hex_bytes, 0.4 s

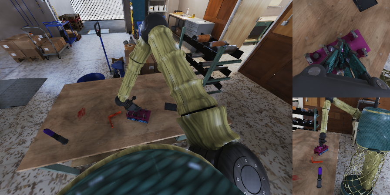R -81 733 537, 46 85 28, 52 0 -86, 6. Base. Head -27 47. Camera 1613, 0 73 68, 100 0 0

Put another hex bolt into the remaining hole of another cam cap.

7F6805813800800800F11800800800800800
